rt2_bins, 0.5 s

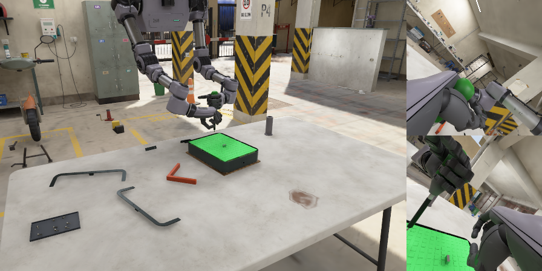R 570 -9 175, 18 46 -87, 34 80 49, 1, tips 15 35 109, 22 58 110, 5 44 74, -11 40 66, -27 38 60. L 446 -3 285, -20 -98 7, -98 19 -7, 3, tips 13 -22 127, 20 -36 117, 5 -44 78, -11 -39 75, -27 -36 72. Base. Camera 1637 -760 641, -79 50 -37, 54 84 -1

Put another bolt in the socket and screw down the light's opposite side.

0 128 128 128 128 128 128 252 128 128 128 128 128 128 128 128 128 128 128 128 128 128 128 128 128 128 128 128 128 255 128 128 128 128 128 128 128 128 128 128 128 128 128 128 128 90 161 128
